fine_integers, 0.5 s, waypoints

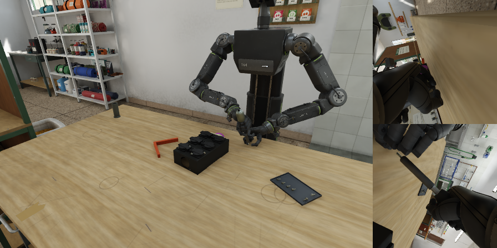R 503 96 111, 86 21 -47, -22 97 3, 0, tips 30 53 86, 16 29 61, 4 26 63, -8 23 61, -18 23 59. L 405 103 8, 85 1 -53, -2 100 -1, 4, tips 14 -27 91, 15 -51 92, 6 -37 62, -8 -35 54, -18 -34 49. Base. Camera 1338 426 577, -72 -55 -42, -59 81 -5
50300,9619,11123,-2136,20521,1649,0,2986,5314,8606,1638,2927,6087,414,2622,6276,-755,2301,6065,-1758,2270,5860,40515,10284,843,-213,21344,37,387,1430,-2749,9059,1504,-5140,9158,568,-3654,6152,-840,-3496,5389,-1811,-3376,4862,0,0,0

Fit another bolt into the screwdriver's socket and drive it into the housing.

52970,6786,20015,-1555,19949,910,0,2879,5520,8531,1612,3623,4483,527,3821,4675,-855,3701,4365,-1878,3467,3661,42664,14282,3446,-4009,23053,1461,478,1430,-2649,9060,1504,-5240,9158,567,-3654,6202,-839,-3396,5540,-1809,-3275,5032,2,5,0
